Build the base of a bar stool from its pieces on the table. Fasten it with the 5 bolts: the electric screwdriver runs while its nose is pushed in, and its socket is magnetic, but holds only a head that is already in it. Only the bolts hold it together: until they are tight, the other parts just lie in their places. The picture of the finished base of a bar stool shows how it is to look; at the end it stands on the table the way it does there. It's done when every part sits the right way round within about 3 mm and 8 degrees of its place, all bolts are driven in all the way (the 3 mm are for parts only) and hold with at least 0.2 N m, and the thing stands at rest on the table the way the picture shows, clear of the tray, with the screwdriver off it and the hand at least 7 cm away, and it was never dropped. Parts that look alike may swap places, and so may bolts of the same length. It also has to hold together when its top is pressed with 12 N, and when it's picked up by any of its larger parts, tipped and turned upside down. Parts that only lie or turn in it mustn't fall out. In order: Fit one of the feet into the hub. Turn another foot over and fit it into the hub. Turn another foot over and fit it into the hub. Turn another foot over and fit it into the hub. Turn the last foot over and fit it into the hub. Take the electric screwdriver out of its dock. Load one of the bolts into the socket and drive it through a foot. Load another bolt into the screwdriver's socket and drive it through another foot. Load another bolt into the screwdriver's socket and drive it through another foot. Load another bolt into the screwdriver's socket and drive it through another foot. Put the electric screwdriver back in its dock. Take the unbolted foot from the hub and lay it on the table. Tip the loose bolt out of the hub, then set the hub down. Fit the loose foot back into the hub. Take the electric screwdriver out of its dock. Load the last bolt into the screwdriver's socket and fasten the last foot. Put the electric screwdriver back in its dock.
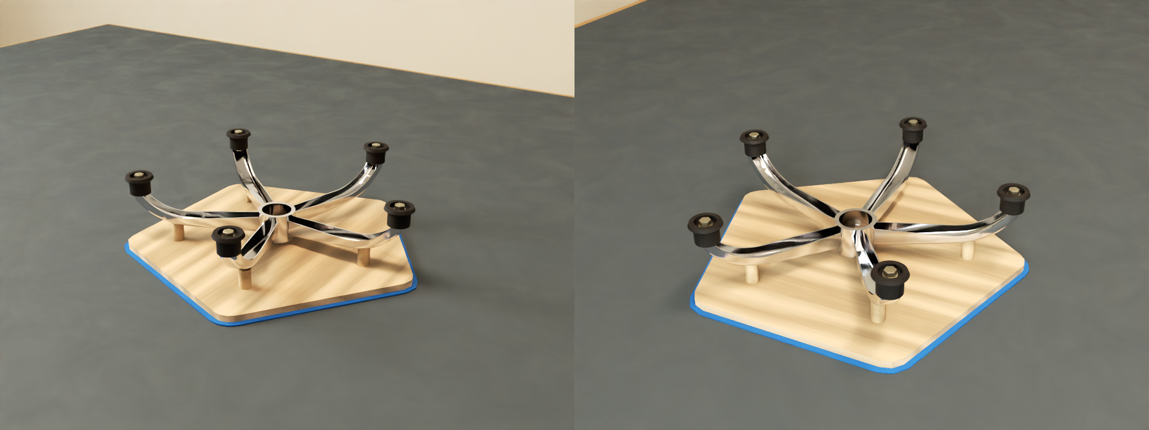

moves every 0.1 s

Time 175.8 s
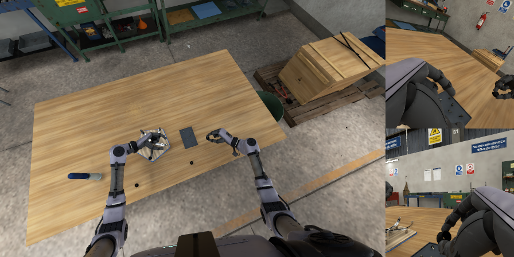C569 R524692311416555501465446577003t515533624i522560626m505544565r488542558l472539553e581650218 L458678299586548484484496401027t515482624i523425625m505456574r489460566l473462559e425650202

R476492500503496514500 L512500507490490488500
R475491500503496514500 L513502506490490487500
R475491500502496514500 L512503506490490487500
R474492501502496514500 L512503507490490487500
R474493502502496513500 L512502507490490488500
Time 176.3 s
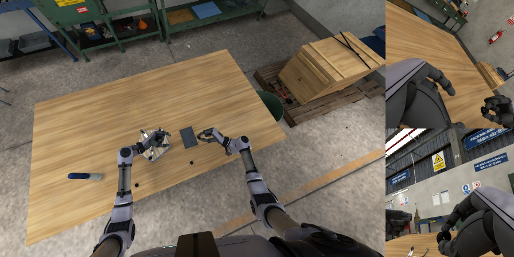C569 R511686310405532497475435572003t515533624i522560626m505544565r488542558l472539553e572651226 L465678303597525493499479402027t515482624i523425625m505456574r489460566l473462559e432651201

R472492501502495514500t502506498 L513504506490490488500
R472491500502495514500 L513504506490490488500
R474492500502496513500i499492497 L513504506491490488500
R475492500502496512500 L514504505492492490500
R476494499502497511500 L516504504494494493500
